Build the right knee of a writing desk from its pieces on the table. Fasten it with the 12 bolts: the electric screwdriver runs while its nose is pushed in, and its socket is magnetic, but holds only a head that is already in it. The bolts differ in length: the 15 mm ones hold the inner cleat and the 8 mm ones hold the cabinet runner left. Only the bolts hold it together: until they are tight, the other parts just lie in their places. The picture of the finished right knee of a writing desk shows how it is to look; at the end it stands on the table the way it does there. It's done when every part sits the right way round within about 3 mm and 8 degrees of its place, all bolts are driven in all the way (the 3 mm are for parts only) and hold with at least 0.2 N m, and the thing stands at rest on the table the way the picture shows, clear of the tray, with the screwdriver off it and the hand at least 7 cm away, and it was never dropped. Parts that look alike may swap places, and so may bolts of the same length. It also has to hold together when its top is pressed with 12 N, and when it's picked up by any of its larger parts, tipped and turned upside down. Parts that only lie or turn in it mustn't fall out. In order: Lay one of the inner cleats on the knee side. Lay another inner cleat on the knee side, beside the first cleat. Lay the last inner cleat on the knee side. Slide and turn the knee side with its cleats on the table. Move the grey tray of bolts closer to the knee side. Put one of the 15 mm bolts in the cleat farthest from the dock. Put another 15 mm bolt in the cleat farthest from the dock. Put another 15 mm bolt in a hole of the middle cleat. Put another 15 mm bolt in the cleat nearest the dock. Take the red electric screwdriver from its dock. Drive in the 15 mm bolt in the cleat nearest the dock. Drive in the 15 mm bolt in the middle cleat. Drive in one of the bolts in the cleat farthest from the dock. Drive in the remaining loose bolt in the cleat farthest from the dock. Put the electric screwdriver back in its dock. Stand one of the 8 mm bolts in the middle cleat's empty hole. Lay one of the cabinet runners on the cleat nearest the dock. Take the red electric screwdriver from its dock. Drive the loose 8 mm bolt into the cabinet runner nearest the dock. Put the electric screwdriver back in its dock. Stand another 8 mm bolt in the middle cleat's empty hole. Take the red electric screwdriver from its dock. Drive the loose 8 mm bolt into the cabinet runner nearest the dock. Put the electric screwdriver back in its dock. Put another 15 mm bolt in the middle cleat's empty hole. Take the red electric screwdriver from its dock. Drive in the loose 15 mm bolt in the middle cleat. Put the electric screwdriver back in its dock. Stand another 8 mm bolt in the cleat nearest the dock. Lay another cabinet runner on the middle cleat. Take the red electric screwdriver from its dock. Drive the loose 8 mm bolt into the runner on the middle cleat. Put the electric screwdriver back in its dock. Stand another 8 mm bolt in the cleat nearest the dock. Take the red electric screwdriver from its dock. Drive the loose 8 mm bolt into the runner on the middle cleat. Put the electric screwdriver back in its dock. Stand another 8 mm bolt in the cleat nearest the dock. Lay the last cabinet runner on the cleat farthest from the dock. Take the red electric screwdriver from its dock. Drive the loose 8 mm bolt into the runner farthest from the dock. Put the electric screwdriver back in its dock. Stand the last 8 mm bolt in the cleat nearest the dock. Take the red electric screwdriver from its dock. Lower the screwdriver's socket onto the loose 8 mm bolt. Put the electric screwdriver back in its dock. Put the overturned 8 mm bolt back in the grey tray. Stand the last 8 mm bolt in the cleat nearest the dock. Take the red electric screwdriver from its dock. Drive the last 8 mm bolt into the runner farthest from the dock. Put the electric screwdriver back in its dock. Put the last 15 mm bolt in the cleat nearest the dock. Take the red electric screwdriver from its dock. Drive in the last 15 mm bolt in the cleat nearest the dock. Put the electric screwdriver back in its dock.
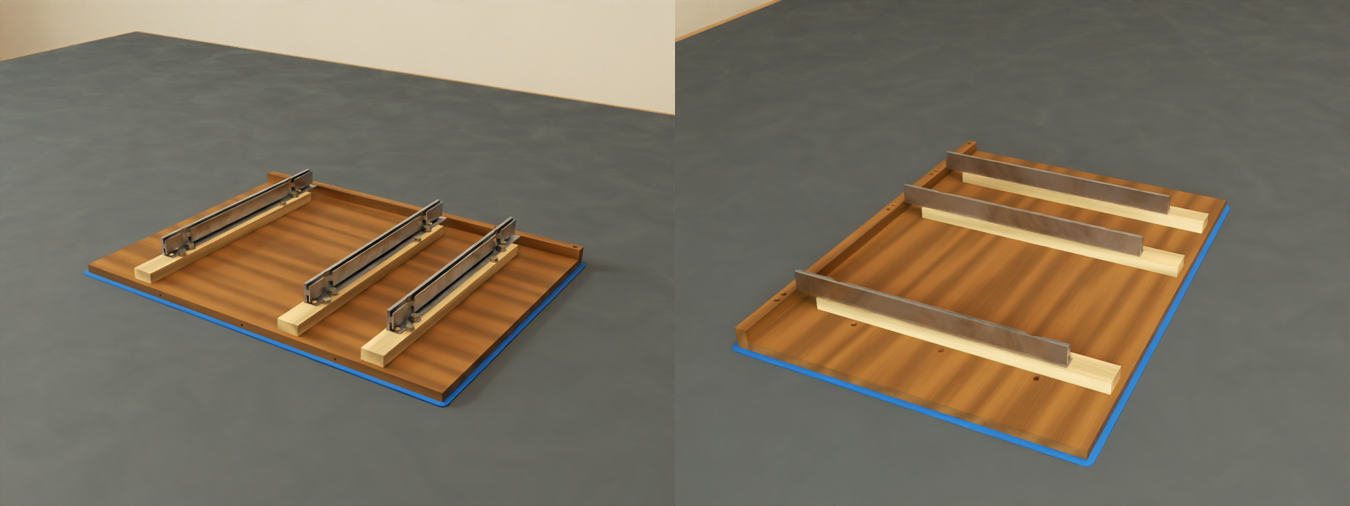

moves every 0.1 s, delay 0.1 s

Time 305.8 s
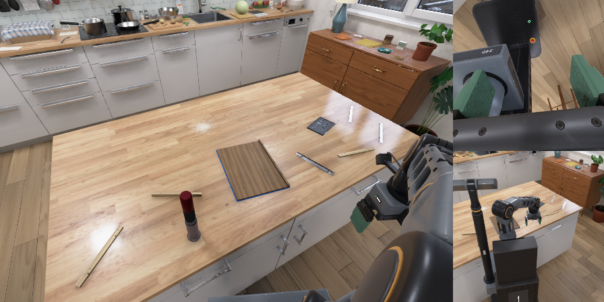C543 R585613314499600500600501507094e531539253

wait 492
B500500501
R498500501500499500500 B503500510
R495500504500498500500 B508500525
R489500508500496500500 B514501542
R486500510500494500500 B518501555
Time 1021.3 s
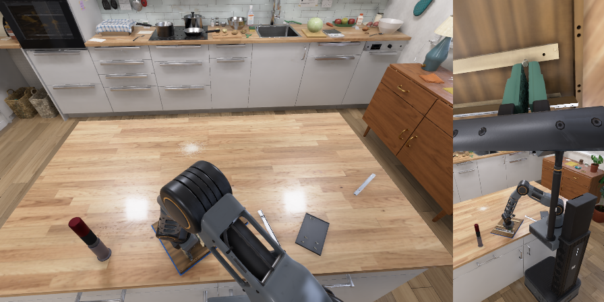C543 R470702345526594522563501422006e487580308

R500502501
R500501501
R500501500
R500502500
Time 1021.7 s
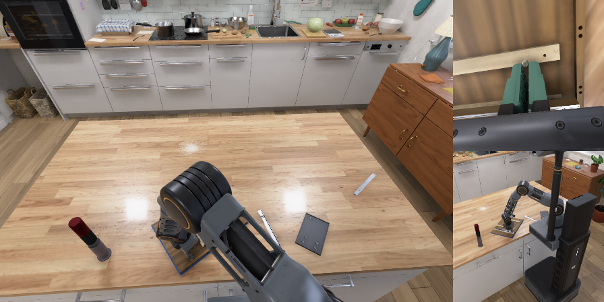C543 R470703345526594522563501422006e487581309

R500502500
hold
hold
R501501500
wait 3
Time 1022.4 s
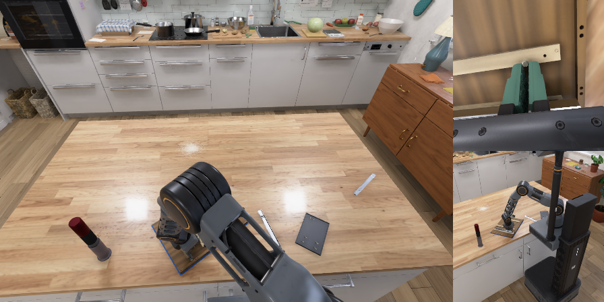C543 R470703345526594522563501422006e487581309

hold
hold
hold
R501501500499500500515
R501501500499500500510
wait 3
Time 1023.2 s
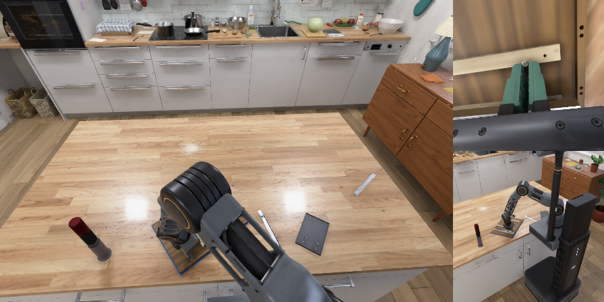C543 R470703345526594521563500422008e487581309

hold
hold
hold
hold
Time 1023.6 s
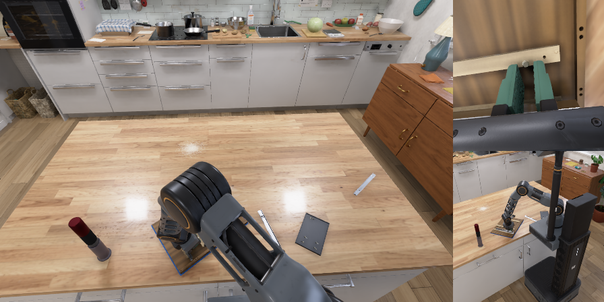C543 R470703345526594521563500422016e487581309

hold
hold
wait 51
R499496499
R497490498
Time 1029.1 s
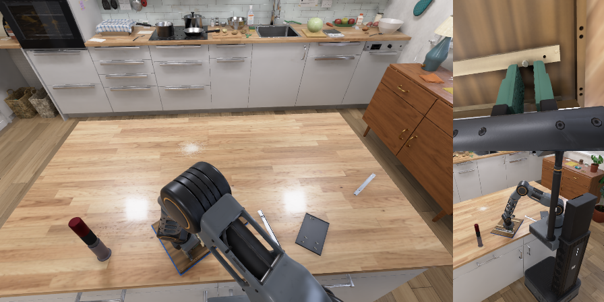C543 R470703345526594521563500422016e487581309

R495482497500500500540
R493474497500501500540
R487468498500502501540
R476465499499504504540
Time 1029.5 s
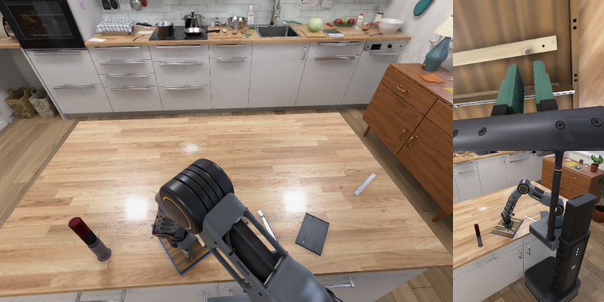C543 R468696344526594521562500422017e488576306

R468464500498506506535
R466464502497507507500
R466464502496508508500
R467464501496509508500
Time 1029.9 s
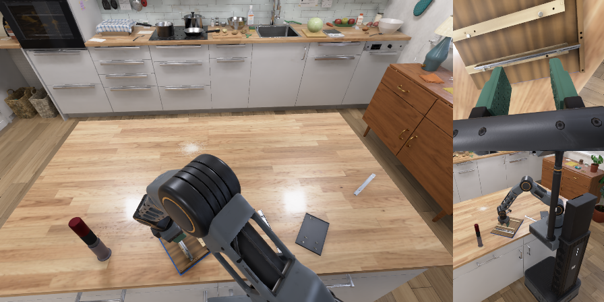C543 R456680344520597517556503417053e490569301

R467464501496510509500
R466464504496510510500
R464463506496510510500
R464462505496510510500
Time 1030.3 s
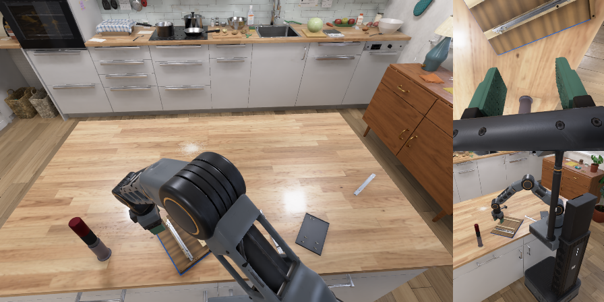C543 R441664345508599509543505410061e492566299

R463463503496511510500
R462465501497511510500
R459470497497510510500
R457476493496509510500
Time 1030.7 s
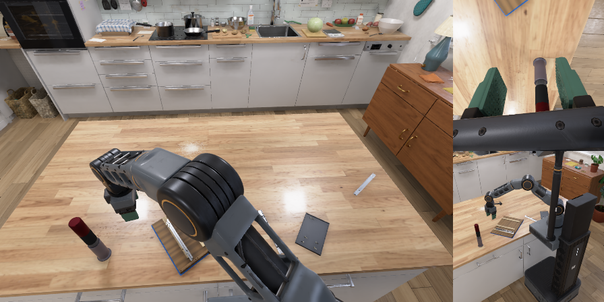C543 R424648346494600503527505404061e491567299

R454484490496509509500
R452491487497508508500
R453498484498507508500
R457503483498506507500
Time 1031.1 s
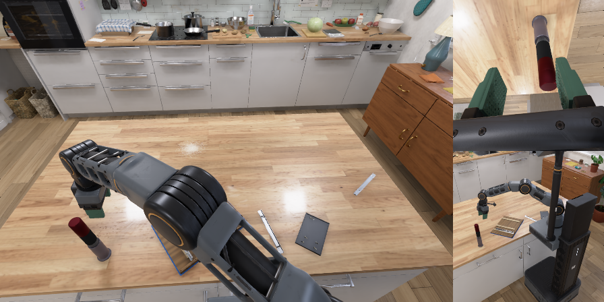C543 R407641343483599500514502401061e484574298

R464506485498505505500
R475507489
R485505493
hold
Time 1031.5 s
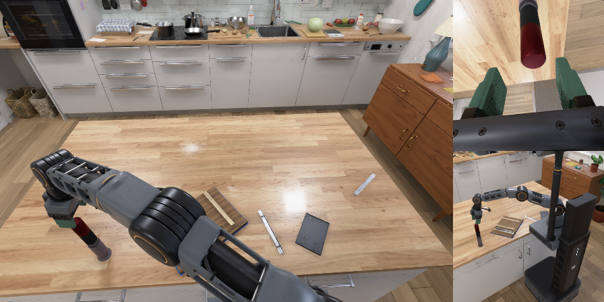C543 R390642336475597498506500400061e476586297

R499500500
hold
hold
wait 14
R500503500500500501492
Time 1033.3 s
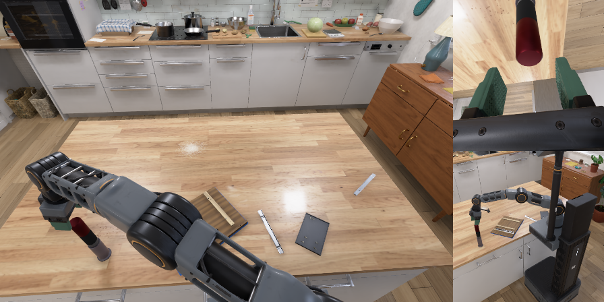C543 R387643335475597499506500400061e475588297

R499510500
R499518500
R498527500
R498530499
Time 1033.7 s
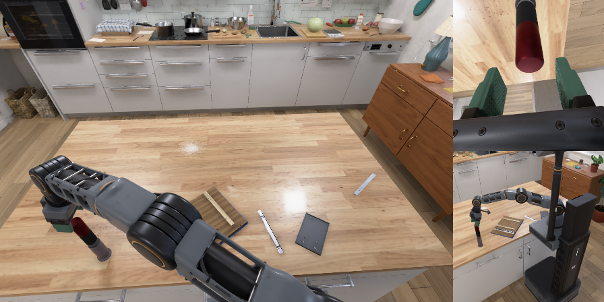C543 R387647335474597499506500400061e474589297

R499525499
R501520499
R501514499
R500508500
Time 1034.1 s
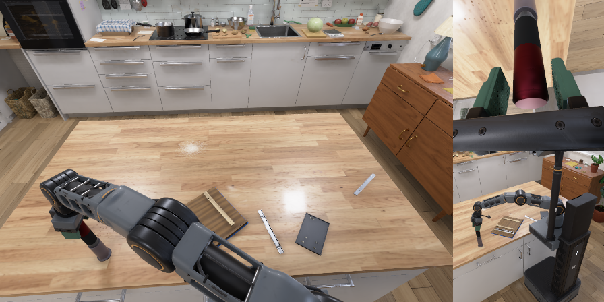C543 R386658335474597499506500400053e473593297

R499503500
hold
hold
R500500500500501500460
